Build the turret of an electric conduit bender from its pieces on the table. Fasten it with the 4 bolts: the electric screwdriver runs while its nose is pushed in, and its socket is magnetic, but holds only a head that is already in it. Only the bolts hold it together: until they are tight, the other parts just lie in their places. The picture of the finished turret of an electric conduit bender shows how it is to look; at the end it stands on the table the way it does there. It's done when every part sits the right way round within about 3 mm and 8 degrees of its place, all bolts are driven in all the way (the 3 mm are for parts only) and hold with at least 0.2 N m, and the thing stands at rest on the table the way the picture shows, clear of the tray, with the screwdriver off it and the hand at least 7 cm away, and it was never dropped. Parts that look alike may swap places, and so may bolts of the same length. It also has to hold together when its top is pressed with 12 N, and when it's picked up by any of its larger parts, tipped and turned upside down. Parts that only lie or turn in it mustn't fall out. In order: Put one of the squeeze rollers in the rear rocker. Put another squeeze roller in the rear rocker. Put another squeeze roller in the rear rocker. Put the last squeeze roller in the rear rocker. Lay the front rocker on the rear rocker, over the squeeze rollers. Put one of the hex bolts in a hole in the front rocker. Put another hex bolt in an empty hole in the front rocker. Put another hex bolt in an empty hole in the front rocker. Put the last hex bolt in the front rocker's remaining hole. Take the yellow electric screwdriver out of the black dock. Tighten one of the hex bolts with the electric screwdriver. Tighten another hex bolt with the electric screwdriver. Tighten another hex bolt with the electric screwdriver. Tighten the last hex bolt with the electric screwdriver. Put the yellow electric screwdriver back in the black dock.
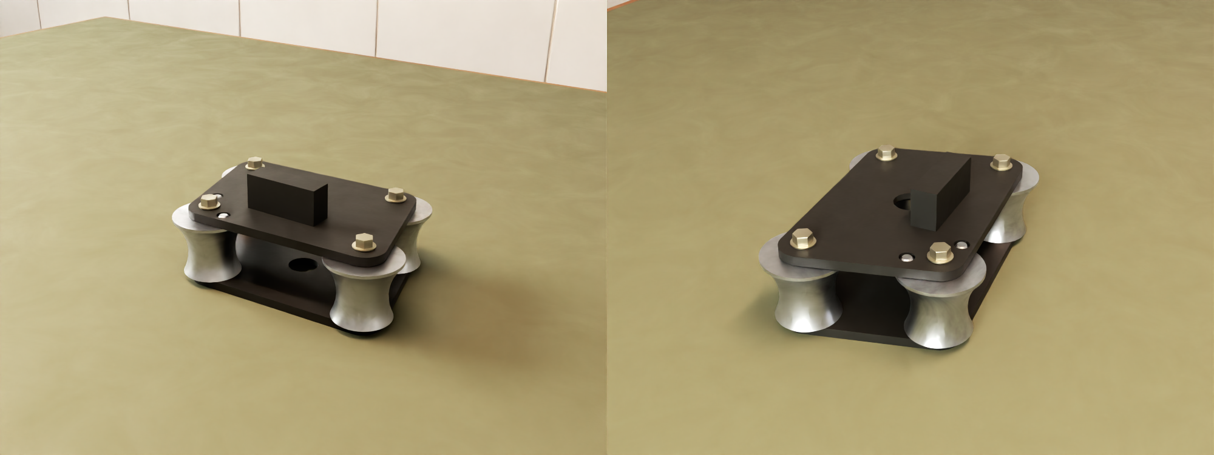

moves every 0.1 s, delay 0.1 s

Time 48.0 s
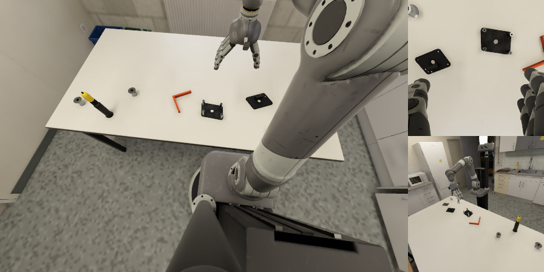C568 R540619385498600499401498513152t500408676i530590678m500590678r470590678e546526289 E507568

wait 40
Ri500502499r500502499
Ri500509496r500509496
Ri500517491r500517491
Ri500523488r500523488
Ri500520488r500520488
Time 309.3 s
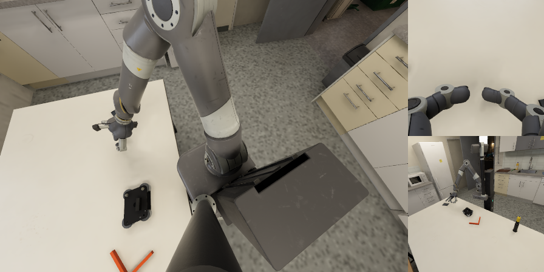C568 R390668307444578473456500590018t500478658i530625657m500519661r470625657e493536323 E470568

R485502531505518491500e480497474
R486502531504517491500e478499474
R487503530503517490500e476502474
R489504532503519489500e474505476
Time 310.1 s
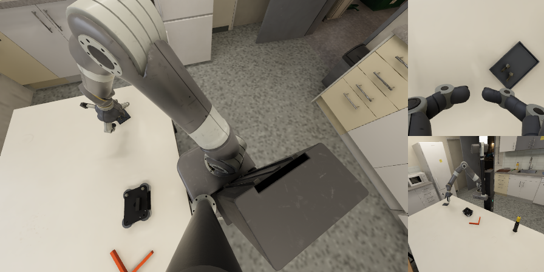C568 R380672339467594504513500599018t500478658i530625657m500519661r470625657e472538304 E470568

R490509543498524486500
R493515536498520488500
R495520526498514492500
R496524515499508495500
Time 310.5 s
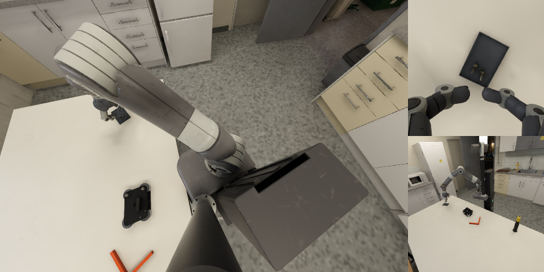C568 R377677355489599507545499589018t500478658i530625657m500519661r470625657e455551304 E470568

R498525510500504498500
R499522504500502499500
R500515502
R500508501
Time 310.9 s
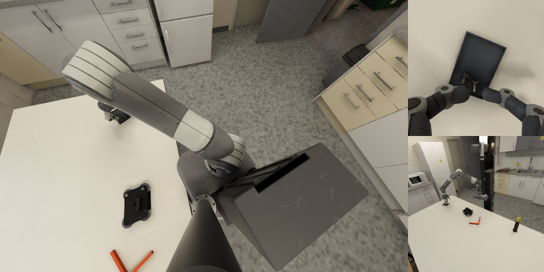C568 R376687359493600507550498586018t500478658i530625657m500519661r470625657e448560307 E470568

hold
hold
hold
hold
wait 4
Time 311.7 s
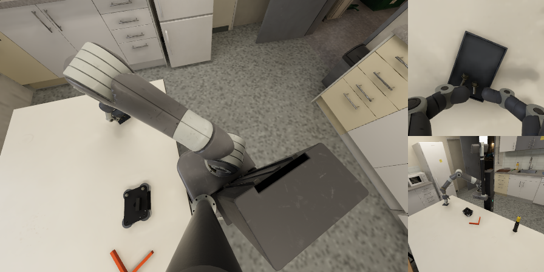C568 R376688359493599507550498586018t500478658i530625657m500519661r470625657e448561308 E470568

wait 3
R501501499
R502504499500501500500
R502506498500502500500
R502508499
R501508500
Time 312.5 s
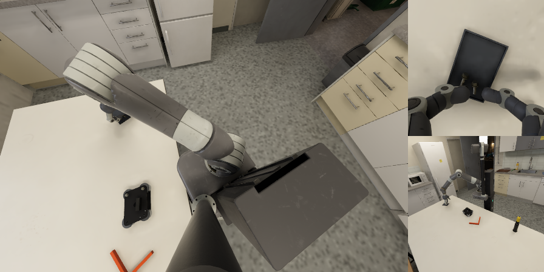C568 R377690359493600507552498586018t500478658i530625657m500519661r470625657e447561307 E470568

R500507501
R498505501
R497503501
R497501502
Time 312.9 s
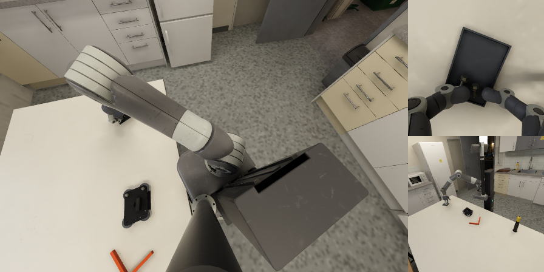C568 R377693359493600507552498586018t500478658i530625657m500519661r470625657e446563308 E470568

hold
hold
R500500500
hold
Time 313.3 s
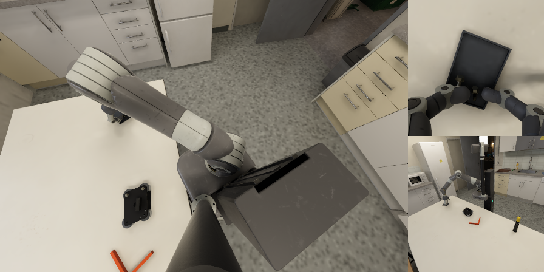C568 R376693360493600507552498586018t500478658i530625657m500519661r470625657e446564308 E470568

Rt500502500m500498499
Rt500505500m500494499
hold
Rt500504500m500495500
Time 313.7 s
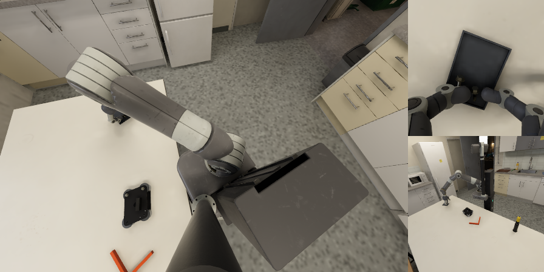C568 R376693360493600507552498586014t500480658i530625657m500518660r470625657e446564308 E470568

Rt500504500m500495500
Rt500499500m500499500
Rt500500499i500497503m500497498r500498502
Rt500501498i500493506m500496497r500495504
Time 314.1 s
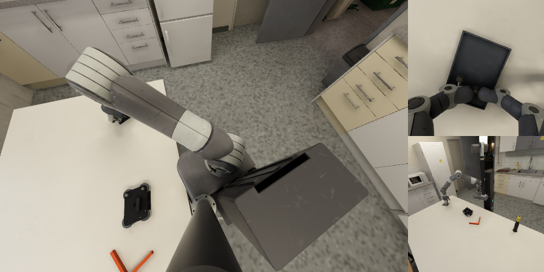C568 R376693360493599507552498586008t500483658i530625657m500514660r470625657e446564308 E470568

Rt500503498m500495497r500493506
Ri500494505m500495498r500493506
Rt500504498i500492506m500494497r500492506
Ri500492506m500493497r500492506
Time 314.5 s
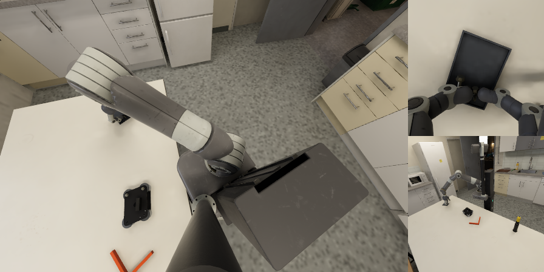C568 R376693360493600507552498586007t500483657i530617663m500513660r470618663e446564308 E470568

Rt500505498i500492506r500493505
Ri500492505r500492505
Ri500495503r500492505
Rm500492496r500492505
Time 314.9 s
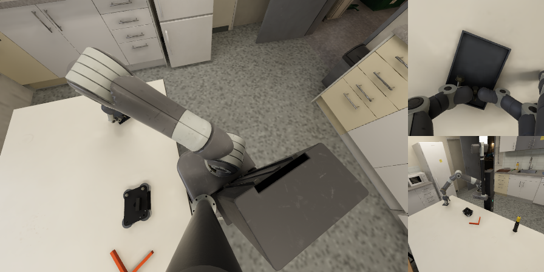C568 R376693360493599507552497586007t500483658i530606671m500513660r470611668e445564308 E470568

Ri500496502r500492505
Ri500495503r500492505
Ri500495503r500492505
Ri500496502
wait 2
Ri500497501
Ri500496502
hold
Ri500495502
Ri500496502
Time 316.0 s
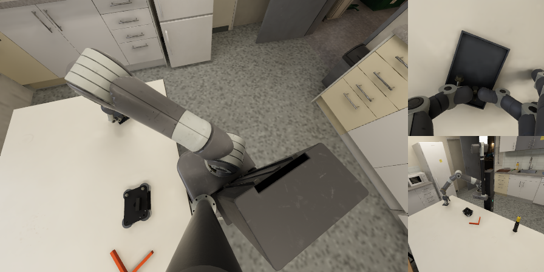C568 R376693360494599508552496585007t500483658i530599675m500513660r470608670e445564308 E470568

hold
Ri500496502
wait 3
R500499498
R500491498
R500480497499499502500
R503468491500495503500r500497502
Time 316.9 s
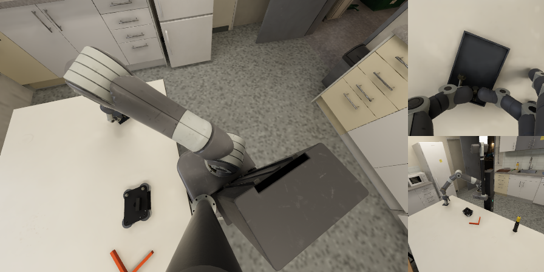C568 R376690359493599508552497586007t500483658i530596676m500513660r470603673e446563307 E470568

R506462481501489504500r500498501
R509470467502480506500
R512481458503473508500
R514489454502471509500r500499500
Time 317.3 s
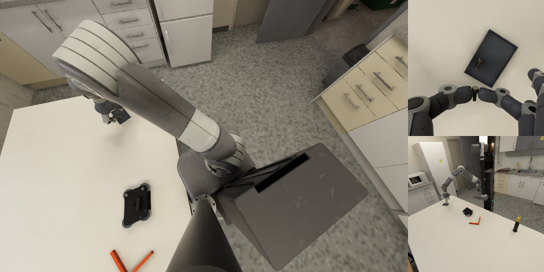C568 R378676348483598507530498595007t500483658i530595676m500513660r470601674e456549303 E470568

R514492454500471509500
R514494453499471510500r500498501
R514495453498471510500r500497501
R513494453497470510500
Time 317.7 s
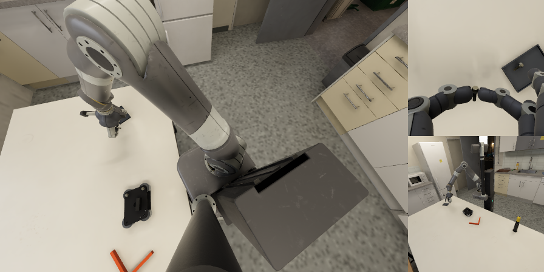C568 R384673326467594498486497599007t500483658i530595676m500513660r470599675e472538303 E470568

R512494454495470509500r500497501
R512495454494471508500r500497501
R512495453493470508500r500498501
R511495453491470508500
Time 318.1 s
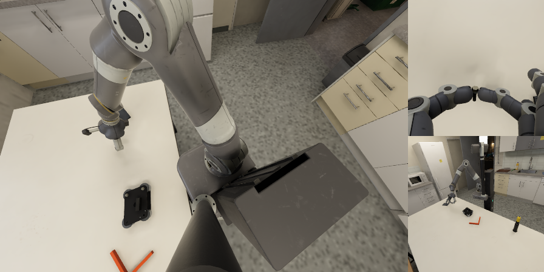C568 R389670304461589476443497582007t500483658i530595676m500513660r470595676e483535311 E470568

R510494454490470507500
R510495454490470506500
R509495454490470505500
R509495454489471503500
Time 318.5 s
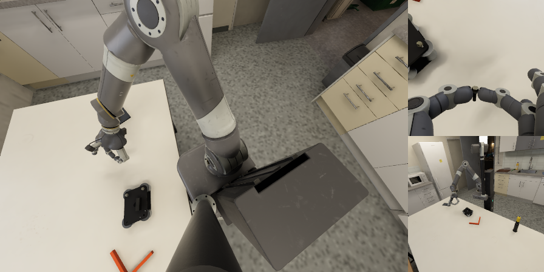C568 R395667282469581449413497548007t500483658i530595676m500513660r470594676e485538323 E470568

R510495454488470502500m500492495
R509495454488470501500
R509495453489471500500
R510495451489470499500
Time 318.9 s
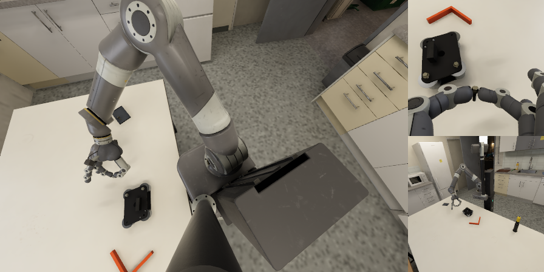C568 R400665260495570429400498505007t500483658i530595676m500513660r470594677e477548331 E470568

R510496451489470498500
R509496452490471496500
R509495451490471495500
R509495450491470495500m500492496
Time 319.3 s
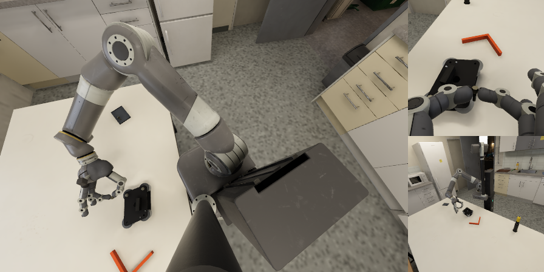C568 R407662239532558425408499460007t500483658i530595676m500513660r470594677e459563330 E470568

R509496451492470494500
R509497451493472493500
R509500455494474493500
R508507464495479494500
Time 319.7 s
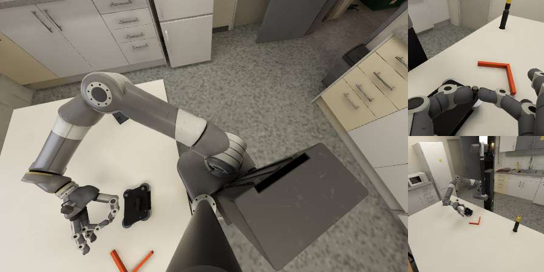C568 R412660218567545441434500425007t500483658i530595676m500513660r470594677e438581313 E470568

R507514473497485496500
R505519484498491497500
R503521491499495498500
R501518497
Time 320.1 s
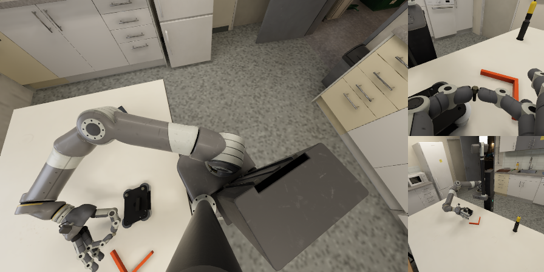C568 R415666209581538455451500413007t500483658i530595676m500513660r470594677e428596296 E470568

R500513499500499500500
hold
R500502500
hold
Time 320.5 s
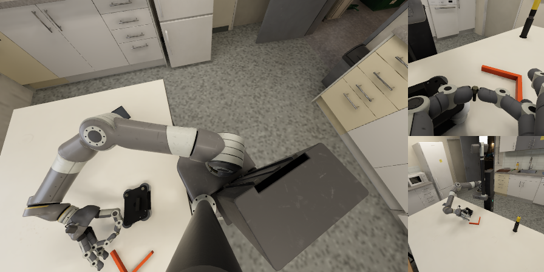C568 R415671208582538456453500412007t500483658i530595676m500513660r470594677e427601293 E470568

R501499500
hold
hold
hold
hold
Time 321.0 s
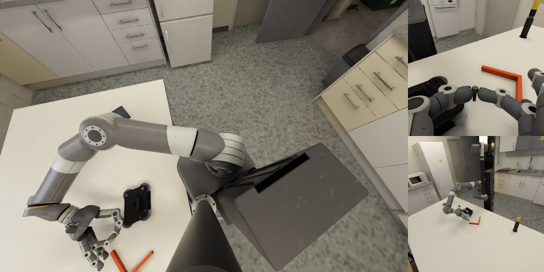C568 R415671208582538456453500412007t500483658i530595676m500513660r470594677e426600293 E470568

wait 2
R501501503500500499500
R504502508499500498500
R506503512498500497500
R507503513498500496500
R506504512499500496500
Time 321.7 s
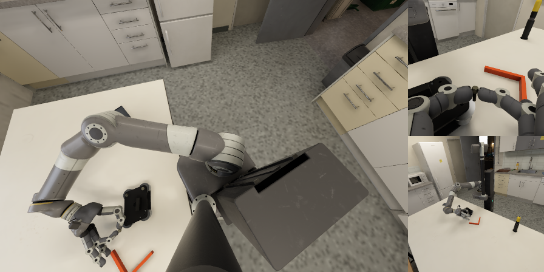C568 R417671211582535456453500412007t500483658i530595676m500513660r470594677e427601296 E470568

R504505509499500497500
R502506506
R502506502
R501504500
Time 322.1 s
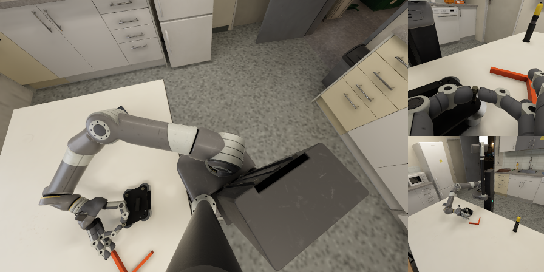C568 R419674215584531455453500412007t500483658i530595676m500513660r470594677e427604299 E470568

hold
hold
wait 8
R500501500
R500503500
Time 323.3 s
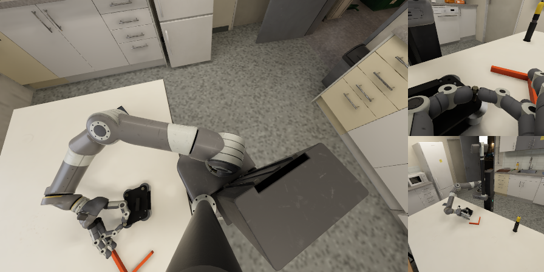C568 R419675215584531455453500412007t500483658i530595676m500513660r470594677e427604299 E470568

R500504500
hold
hold
hold
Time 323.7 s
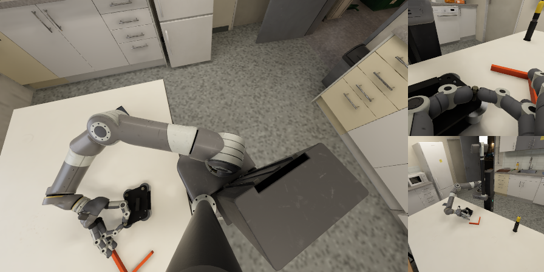C568 R419676215584531455453500412007t500483658i530595676m500513660r470594677e427605299 E470568

hold
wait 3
R500501501
R499502502t500504498m500494497
R498502501t500502499m500497498
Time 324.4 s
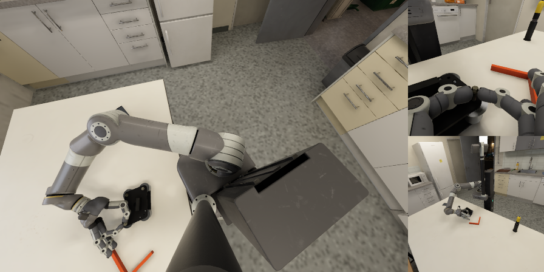C568 R419676215584531455453500412007t500483658i530595676m500513660r470594677e427605299 E470568

Rt500499500m500501500
R501500500t500498500m500502500
Rt500496500m500503500
Rt500496500i500507497m500505500r500507497
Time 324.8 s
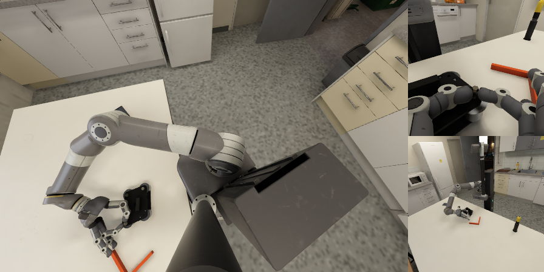C568 R418677215584531455453500412008t500482658i530595676m500513660r470594677e426606298 E470568

Ri500517491m500505500r500517491
Rt500499500i500522486r500520488
Ri500518487r500520486
Ri500511491r500514490
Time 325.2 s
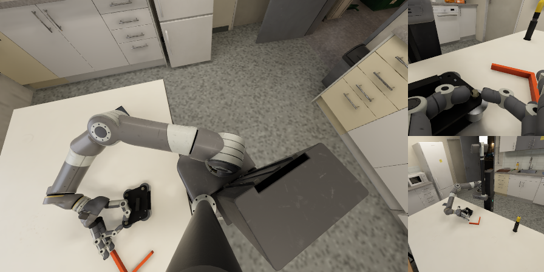C568 R418677216584531455453500412016t500479658i530610669m500518660r470609669e426606299 E470568

Ri500509493r500510492
hold
hold
Ri500501499
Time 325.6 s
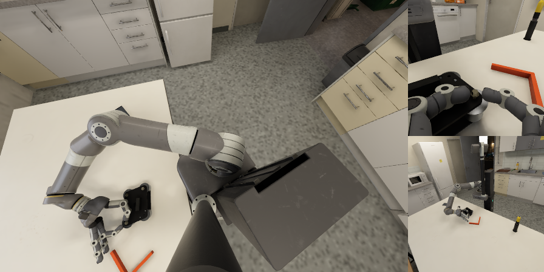C568 R418677216584531455453500412017t500479658i530624658m500519660r470623658e426606299 E470568

Rr500501499
hold
Ri500502498
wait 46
R500498500
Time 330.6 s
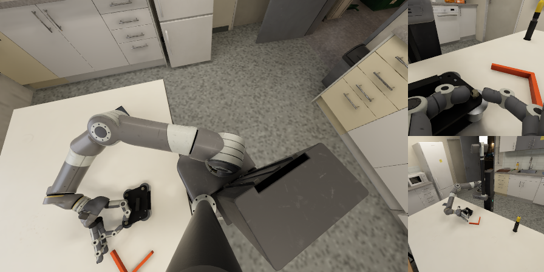C568 R418677216584531455453500412017t500479658i530623659m500519660r470625657e426606299 E470568

R500490500
R499480502500501500500
R495469510501506502500
R490465519502513504500
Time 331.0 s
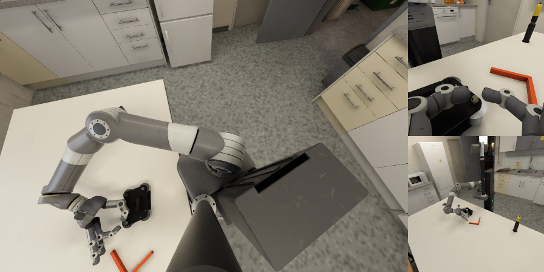C568 R418670216583531454451500413017t500479658i530623659m500519660r470625657e427603300 E470568

R486475531503520505500
R483489540505526506500
R480498544506529506500
R480501544507529506500
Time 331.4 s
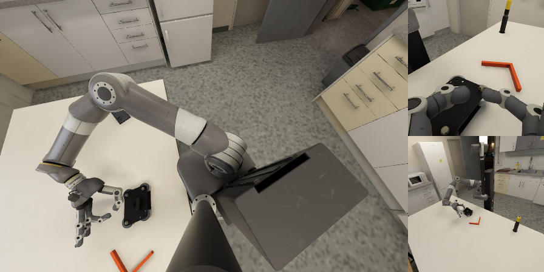C568 R410662229561541432426500433017t500479658i530623659m500519660r470625657e438585318 E470568

R480503543508529505500
R480503542509529505500
R480502542509529504500
R481502541509529503500
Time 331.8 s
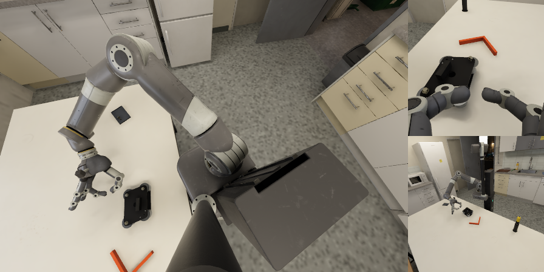C568 R399664247524554419404500472017t500479658i530623659m500519660r470625657e455570333 E470568

R481503540509529501500
R482502540510529500500
R483502540510528500500
R485502539510528499500
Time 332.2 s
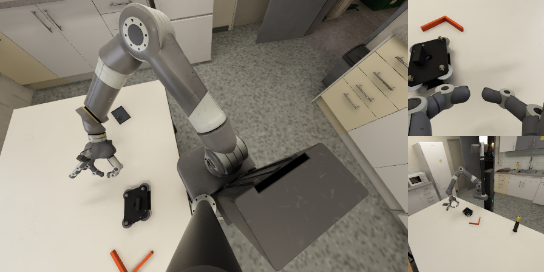C568 R389666266488566426401500516017t500479658i530623659m500519660r470625657e470557336 E470568

R486502538509529497500
R486502537509529497500
R487502536509528496500
R488502536508528494500
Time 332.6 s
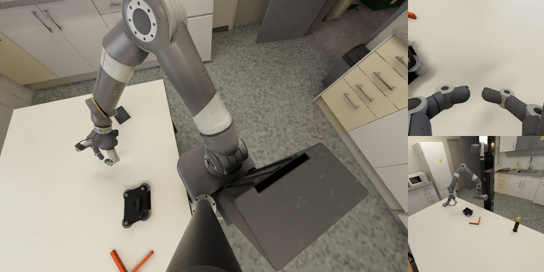C568 R382667284462576446418499557017t500479658i530623659m500519660r470625657e479546330 E470568

R489502535507528494500
R490503535507528493500
R491502533506527493500
R490501531506525493500
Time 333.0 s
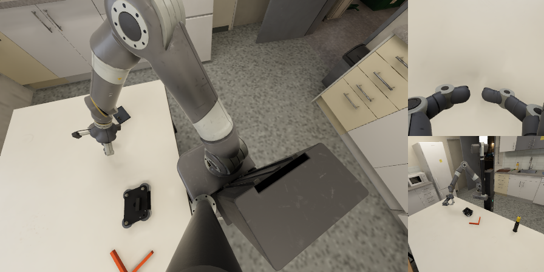C568 R376669302453584473449500586017t500479658i530623659m500519660r470625657e479539318 E470568

R492502531505524492500
R493502530503524492500
R494502531503526491500
R495503533502527490500
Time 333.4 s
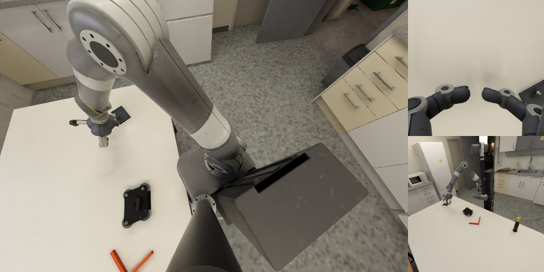C568 R374670317457590494486500599017t500479658i530623659m500519660r470625657e473537304 E470568

R494504534501528490500
R494504536501528490500
R495504536500528490500
R494503537498528490500
